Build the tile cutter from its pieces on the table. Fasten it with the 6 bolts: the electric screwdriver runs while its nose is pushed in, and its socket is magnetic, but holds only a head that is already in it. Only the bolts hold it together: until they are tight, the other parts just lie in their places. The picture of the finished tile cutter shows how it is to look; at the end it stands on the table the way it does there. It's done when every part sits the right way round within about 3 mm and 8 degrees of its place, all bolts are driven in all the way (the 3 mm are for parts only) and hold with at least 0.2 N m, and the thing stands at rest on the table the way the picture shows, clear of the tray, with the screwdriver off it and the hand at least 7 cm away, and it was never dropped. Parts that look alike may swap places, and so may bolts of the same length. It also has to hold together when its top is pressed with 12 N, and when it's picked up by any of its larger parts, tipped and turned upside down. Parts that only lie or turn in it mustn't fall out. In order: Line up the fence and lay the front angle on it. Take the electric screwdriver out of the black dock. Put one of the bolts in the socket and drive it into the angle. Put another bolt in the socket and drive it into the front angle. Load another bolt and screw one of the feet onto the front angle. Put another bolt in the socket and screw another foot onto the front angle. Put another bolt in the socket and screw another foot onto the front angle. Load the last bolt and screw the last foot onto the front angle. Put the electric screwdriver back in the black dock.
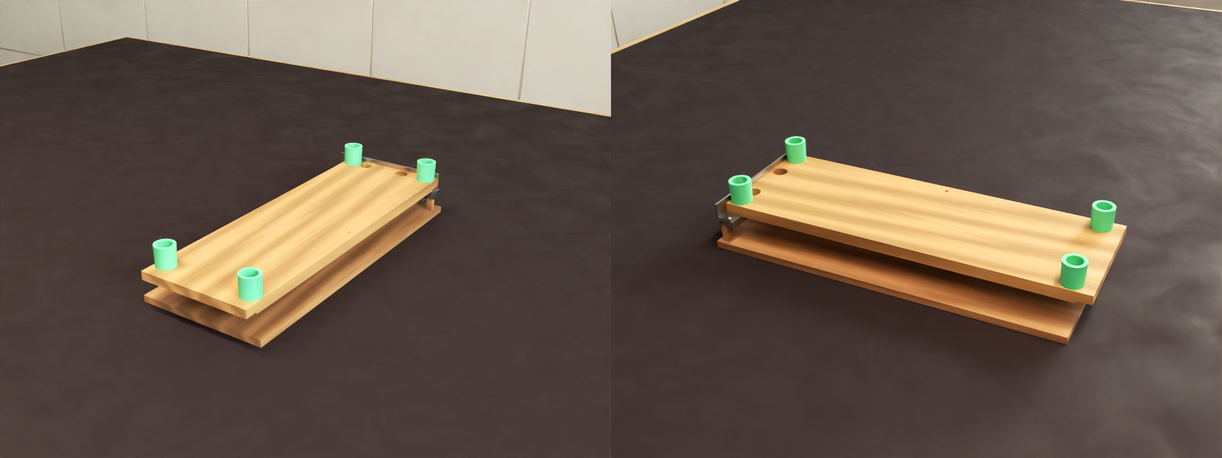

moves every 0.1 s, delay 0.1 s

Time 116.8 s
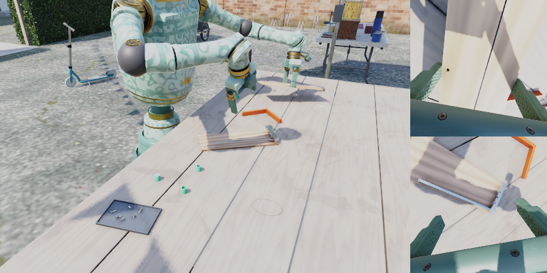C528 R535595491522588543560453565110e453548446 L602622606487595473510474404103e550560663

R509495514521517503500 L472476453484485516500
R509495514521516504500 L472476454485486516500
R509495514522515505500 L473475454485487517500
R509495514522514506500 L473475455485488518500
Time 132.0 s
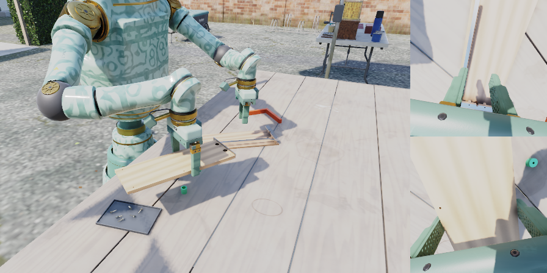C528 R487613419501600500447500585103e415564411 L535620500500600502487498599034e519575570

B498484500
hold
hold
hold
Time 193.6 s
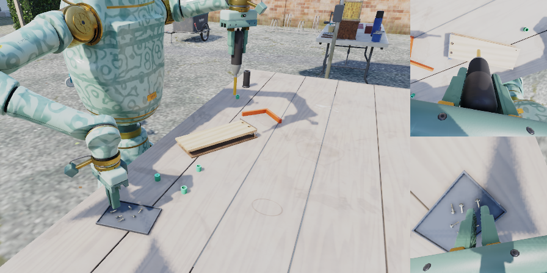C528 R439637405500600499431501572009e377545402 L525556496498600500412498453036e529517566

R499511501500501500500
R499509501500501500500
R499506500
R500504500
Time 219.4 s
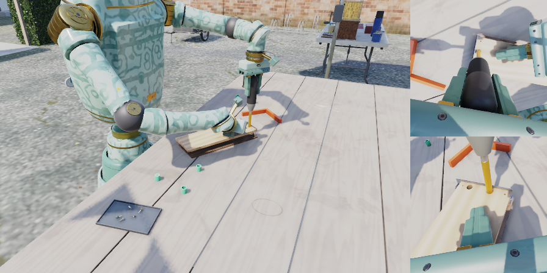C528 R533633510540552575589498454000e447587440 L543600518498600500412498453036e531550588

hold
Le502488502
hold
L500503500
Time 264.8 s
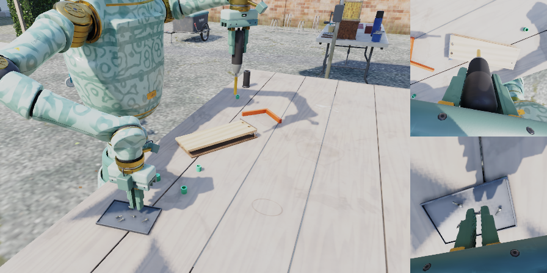C528 R454636400500600499595500469009e390547400 L525556496498600500411498454036e528513567

R502500494500512501500
R505500489500522500500
R508500484500532500500
R508500484500532500500
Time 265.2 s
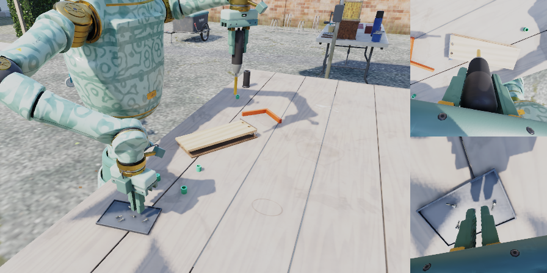C528 R455636396499600500585501448009e392547399 L525556496498600500411498454036e528513567

R506500488499525500500
R503500493499515500500
R501499498
hold
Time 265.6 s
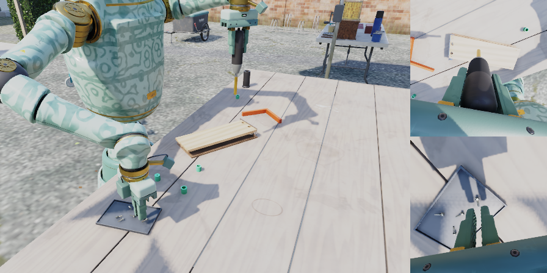C528 R457637392499600499565501424009e395548399 L525556496498600500411498454036e528513567

R500499500500500499500
hold
R499500500500500500500
hold
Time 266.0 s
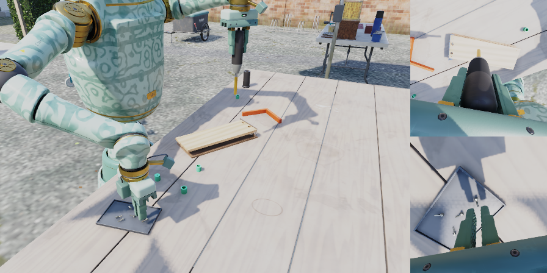C528 R457637392499600499564500423009e394548399 L525556496498600500411498454036e528513567

hold
hold
R500499501
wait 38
R499500500
R499502500500501500500
R499506501500502500500
R499509501500503500500
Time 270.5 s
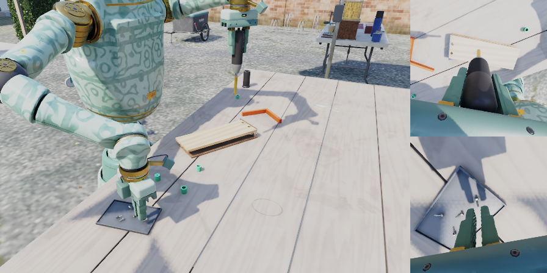C528 R457637392499600500564500423009e395548399 L525556496498600500411498454036e528513567

R499510501500503500500
R500510500500502500500
R500508500
R499505501499501500500
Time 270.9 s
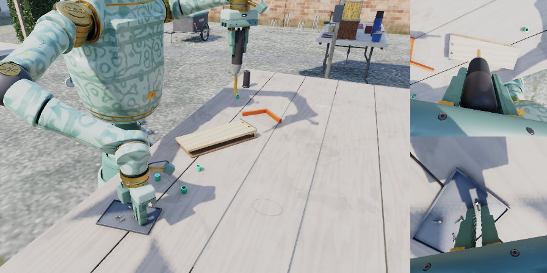C528 R457641392499600500561501421009e396551400 L525556496498600500411498454036e528513567

R499502501
R499502501500500500500
hold
hold
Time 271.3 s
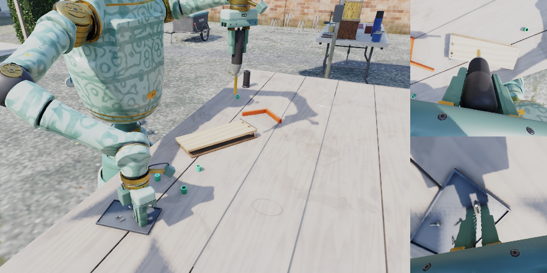C528 R457642392499600499560500420009e396551400 L525556496498600500411498454036e528513567

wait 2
R499502501500500500497
hold
R499502500500500500497
hold
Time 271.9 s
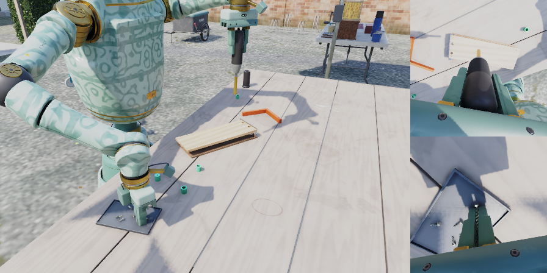C528 R457642392499600499560500420002e396551400 L525556496498600500411498454036e528513567

hold
R500502500500500500507
hold
hold
hold
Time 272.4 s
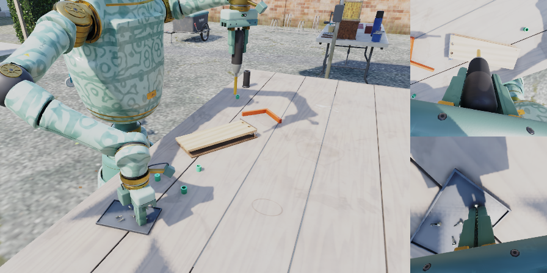C528 R457642392499600499560500420002e396551400 L525556496498600500411498454036e528513567

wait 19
R499498500500499500500
R499493501500498500500
R500483501500494500500
R501474502500489500500
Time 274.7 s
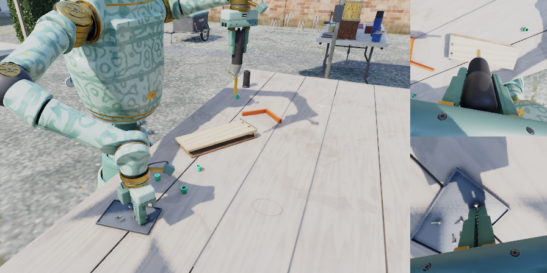C528 R457641392499600499562500421002e395550400 L525556496498600500411498454036e528513567

R505471507503486498500
R510474515506485496500
R518479526510488493500
R525484537514493490500
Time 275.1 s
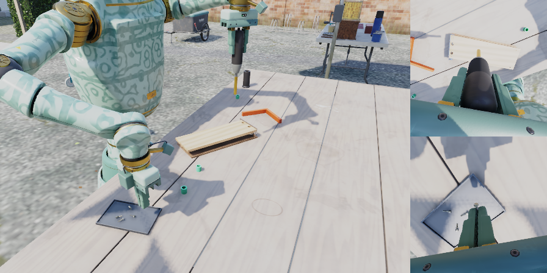C528 R461629397503600505576501435002e393546399 L525556496498600500411498454036e528513567

R530487544517497488500
R530488544518498487500
R531488545519499487500
R531488546519499487500
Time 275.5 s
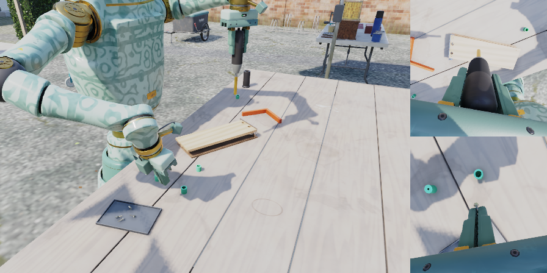C528 R473624415519594529580502440002e394547399 L525556496498600500411498454036e528513567

R531488546519499486500e510509501
R531487545518499486500
R532486545518499486500
R532486545518499486500
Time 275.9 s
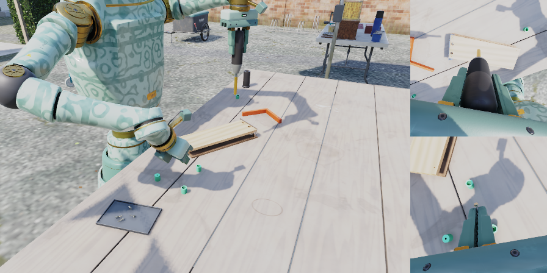C528 R487619434535577553582503442002e399552400 L525556496498600500411498454036e528513567

R531487545519499486500 L498500497
R531487545519499486500 L495502491
R530487544518500486500 L490504481
R530486544518500486500 L484506472
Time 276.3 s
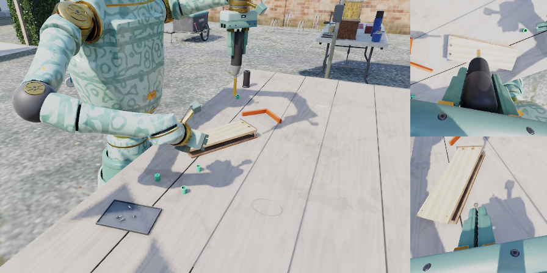C528 R500614453546552571583501445002e406561403 L524557493498600501411498453036e528513565

R528486542517500487500 L482507468
R526486539516500487500 L482507468
R521489532513501489500e512534527 L485506473
R515493522510501493500 L489504482
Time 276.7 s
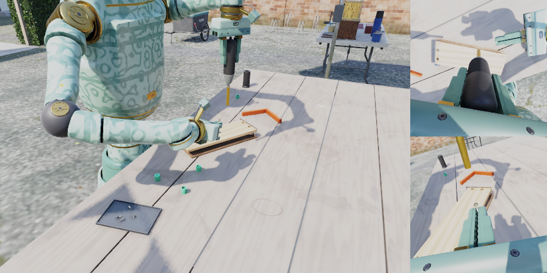C528 R512608471553525581584499446002e413575412 L517561480497600501411498454036e523514552

R508496513 L494501490
R502498506502500499500
R500499501
hold
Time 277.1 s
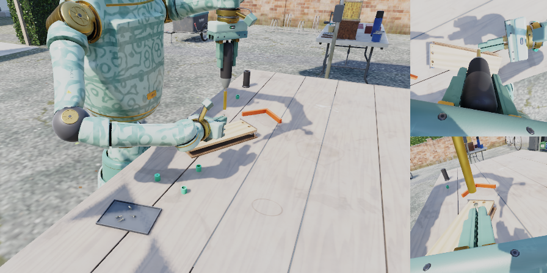C528 R515607475554516582584499445002e415582418 L515562476498600500411498454036e521515547

hold
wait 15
R499499501500500500490 L499500500
L499502500
L499504499
